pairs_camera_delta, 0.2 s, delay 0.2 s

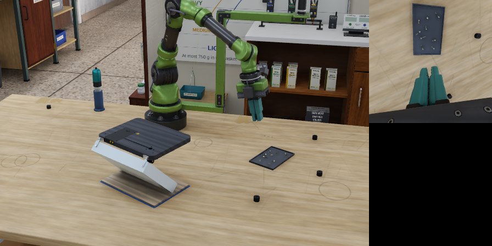R 243 -21 1710, 20 94 28, 87 -5 -49, 6. Camera 840, -1 -92 -40

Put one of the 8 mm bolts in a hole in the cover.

position x=-86 y=-21 z=-45 rotation rx=+0.1 ry=+20.9 rz=-5.4 grip=-6
